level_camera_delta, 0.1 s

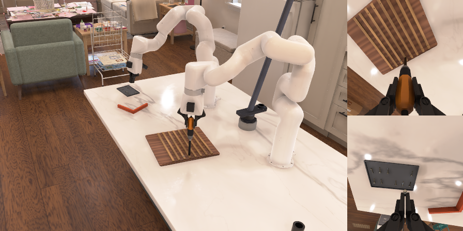R -250 880 2042, -19 97 -14, 68 3 -73, 2. L 98 779 1330, 0 100 0, 98 0 -20, 27. Camera 1740, 1 49 87, 100 -2 0

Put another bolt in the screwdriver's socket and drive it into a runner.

R506493493499489501498 L503507499500500499475
